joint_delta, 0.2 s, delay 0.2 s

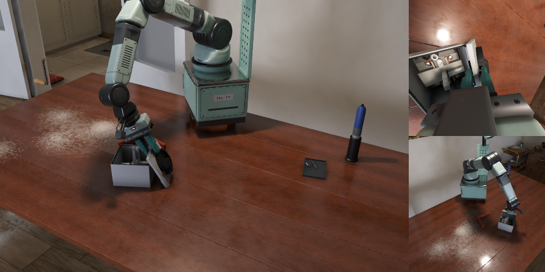R joints -32 57 14 91 13 51 139, 299 344 108, -46 10 -88, -84 27 46, 21. Camera 419 1519 820, -21 -85 -49, -97 24 1

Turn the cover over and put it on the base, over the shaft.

R491445499512463515459508
